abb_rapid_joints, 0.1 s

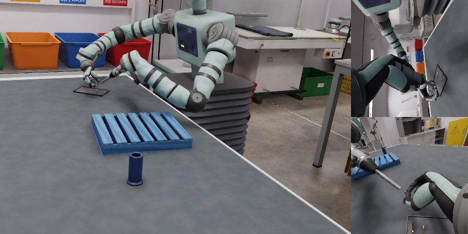R joints 60 55 -61 86 142 -50 9, 512 -90 57, -51 62 -60, 81 58 -8, 0, tips 15 33 90, 16 44 92, 6 37 57. L joints 41 28 -21 109 118 -80 -73, 455 -3 148, 40 -69 -61, 67 67 -32, 26, tips 13 -18 104, 21 -56 105, 5 -56 106. Torso joints 185. Base. Camera 1025 1567 567, -46 -82 -35, -88 46 9
T_ROB_R: MoveAbsJ [60.2,54.7,-61.2,85.6,141.6,-50.1,8.6], vmax, fine, tool0;
T_ROB_R: g_MoveTo 0.0;
T_ROB_R: Set_thumb [15.0,33.4,90.5];
T_ROB_R: Set_index [15.8,44.2,91.6];
T_ROB_R: Set_middle [5.7,36.8,56.8];
T_ROB_L: MoveAbsJ [40.6,28.2,-21.0,108.6,118.3,-80.4,-73.1], vmax, fine, tool0;
T_ROB_L: g_MoveTo 25.5;
T_ROB_L: Set_thumb [12.8,-18.1,104.3];
T_ROB_L: Set_index [21.0,-56.1,105.3];
T_ROB_L: Set_middle [5.4,-56.3,105.7];
Set_torso [185.2];
Set_base [0.0,0.0,0.0];

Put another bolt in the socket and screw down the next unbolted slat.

T_ROB_R: MoveAbsJ [59.5,55.5,-60.8,87.6,140.7,-48.2,8.4], vmax, fine, tool0;
T_ROB_R: Set_thumb [15.2,35.4,90.0];
T_ROB_R: Set_index [16.4,41.9,90.5];
T_ROB_R: Set_middle [5.6,36.8,56.7];
T_ROB_L: MoveAbsJ [40.6,28.2,-21.0,108.7,118.3,-80.4,-73.1], vmax, fine, tool0;
T_ROB_L: g_MoveTo 10.6;
T_ROB_L: Set_thumb [15.0,-43.1,96.2];
T_ROB_L: Set_index [19.0,-43.1,101.2];
T_ROB_L: Set_middle [4.9,-44.3,101.4];
Set_base [0.0,-0.2,0.0];
